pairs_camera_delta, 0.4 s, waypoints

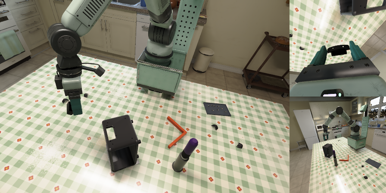R -244 26 517, -13 80 59, 39 59 -71, 73. Camera 651, 9 -71 -70

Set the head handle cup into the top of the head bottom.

position x=+81 y=+33 z=-44 rotation rx=+10.9 ry=+18.8 rz=-15.3 grip=-3
